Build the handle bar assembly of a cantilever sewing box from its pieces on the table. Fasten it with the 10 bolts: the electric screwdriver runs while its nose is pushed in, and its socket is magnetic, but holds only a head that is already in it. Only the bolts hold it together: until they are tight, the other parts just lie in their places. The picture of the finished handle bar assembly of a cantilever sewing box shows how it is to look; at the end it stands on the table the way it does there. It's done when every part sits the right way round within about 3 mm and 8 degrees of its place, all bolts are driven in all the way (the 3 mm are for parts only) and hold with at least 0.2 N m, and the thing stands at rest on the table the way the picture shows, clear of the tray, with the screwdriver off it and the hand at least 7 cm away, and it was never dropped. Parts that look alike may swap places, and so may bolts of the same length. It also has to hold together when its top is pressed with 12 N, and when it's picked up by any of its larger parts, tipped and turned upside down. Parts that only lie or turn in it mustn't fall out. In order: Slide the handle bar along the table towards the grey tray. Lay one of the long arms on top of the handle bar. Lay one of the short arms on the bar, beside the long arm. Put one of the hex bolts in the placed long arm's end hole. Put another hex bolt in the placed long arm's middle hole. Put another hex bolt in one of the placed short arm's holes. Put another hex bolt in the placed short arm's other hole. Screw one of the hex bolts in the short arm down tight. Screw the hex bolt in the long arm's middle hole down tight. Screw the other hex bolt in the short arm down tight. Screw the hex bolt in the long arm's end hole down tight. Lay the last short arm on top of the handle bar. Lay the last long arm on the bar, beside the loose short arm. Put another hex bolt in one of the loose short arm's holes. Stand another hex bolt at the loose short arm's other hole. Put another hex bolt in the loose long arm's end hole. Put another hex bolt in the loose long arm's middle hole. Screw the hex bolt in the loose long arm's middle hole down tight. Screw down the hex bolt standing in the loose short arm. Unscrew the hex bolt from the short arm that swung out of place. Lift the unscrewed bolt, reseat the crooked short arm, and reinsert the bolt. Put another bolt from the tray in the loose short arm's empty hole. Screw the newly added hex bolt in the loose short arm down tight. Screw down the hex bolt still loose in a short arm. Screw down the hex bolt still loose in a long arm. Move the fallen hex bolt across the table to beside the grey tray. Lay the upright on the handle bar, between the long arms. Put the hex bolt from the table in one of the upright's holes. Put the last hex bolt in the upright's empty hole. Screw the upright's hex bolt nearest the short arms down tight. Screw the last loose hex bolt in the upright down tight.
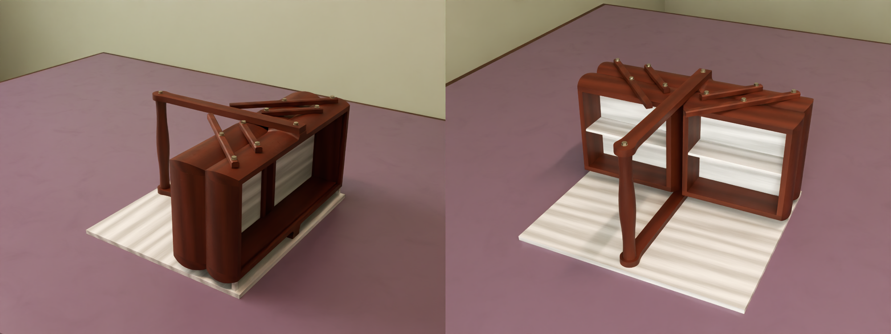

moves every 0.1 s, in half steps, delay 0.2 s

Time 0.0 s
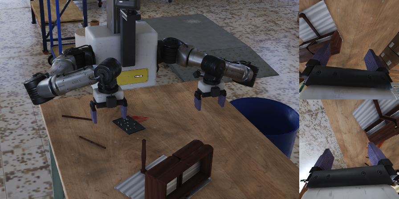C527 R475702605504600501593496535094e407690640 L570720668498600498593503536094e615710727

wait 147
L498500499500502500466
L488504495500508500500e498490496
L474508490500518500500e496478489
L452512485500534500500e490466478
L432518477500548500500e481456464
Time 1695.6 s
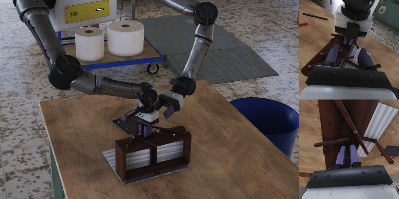C527 R504748657497600504423496564012e430671637 L519732673442537427421499562054e568650749

L498502499
hold
hold
hold
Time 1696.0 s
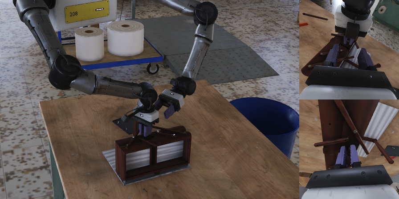C527 R504748657497600504423496564012e430671637 L519732673442537427421499562054e568650749

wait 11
R500498500 L499498504500498500500
R500488500 L497494513500492500500
R500482500500494500506 L494490524500482500500
R500482500500476500500 L491484537500472500500
R499488502500460500500 L490478547500466500500e488548628
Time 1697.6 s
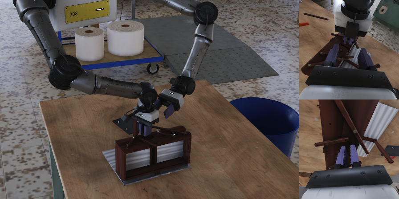C527 R504746657498600503422496562012e430670637 L518731675447537423417499556054e568652756

R499492502500452500500 L489480546500466500500e478550622
R500498500500452500500 L484484536498470499500
R500500497500452500500e508484494 L479486530498472499500
R500502500500450500500 L481486528500472500500e485516535
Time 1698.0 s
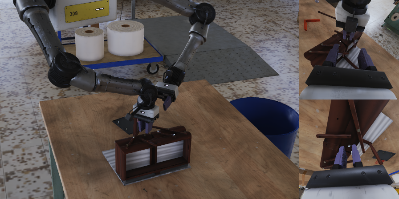C527 R504744657497600502406496533018e431668635 L515727685468537413406499534054e565662780

R500502500500438500500 L469486526500462500500
R500504500500420500500 L448490526500448500500
R497504500500414500500 L433494521500442500500
R498502499500418500500 L431498511500444500500
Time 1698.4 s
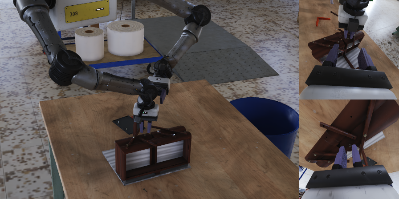C527 R503744657496600501400496495018e433664634 L510724690489537408401499511054e561667784

R500502500500430500500 L441498507500452500500
R500502500500444500500 L452496506500462500500
R500502500500460500500 L465494504498472499500e455550476
R502502501500474500500 L479494500498482499500
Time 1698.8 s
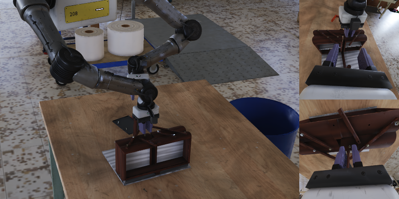C527 R503745655496600498422496438018e434662634 L494723693527538411404499471054e548685779

R501500498500486500500 L490496496500492500500
R502500501
hold
hold
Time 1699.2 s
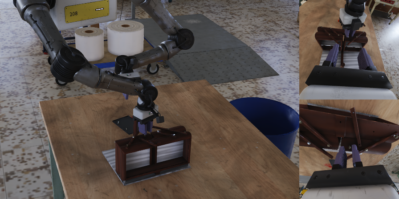C527 R503745655497600498431496428018e435662634 L491723693534538414407500463054e544689777

hold
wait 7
R500500500500490500503e503492497
R500502500500456500500
R501504498500426500500
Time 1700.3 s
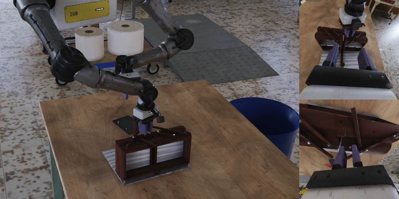C527 R503745655497600498436496423018e435661633 L491723693534537414407499463054e544689777

R500506500500414500500
R500506500500414500503
R501506498500414500495e510486501
R501508498501424498491
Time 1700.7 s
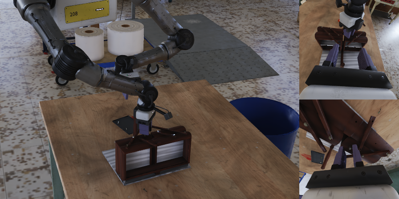C527 R504747654499600496494496400021e437660633 L491723693534537414407499463054e544689777

R498510499500456500500
R497512500500486500500
R499510502
hold
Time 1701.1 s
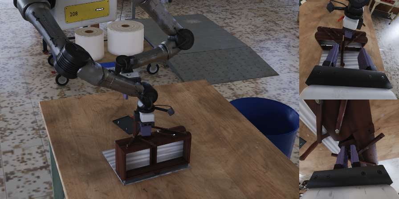C527 R504749654500600496522496402012e438659634 L491723693534537414407499463054e544689777

hold
hold
hold
R500500500500500500488
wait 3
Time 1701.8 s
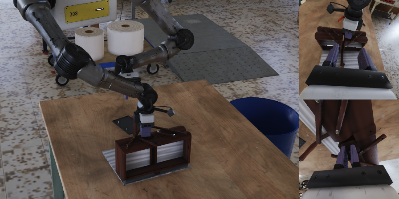C527 R504749653501600496521496402005e438659634 L491723693534537414407499463054e544689777

hold
hold
hold
hold
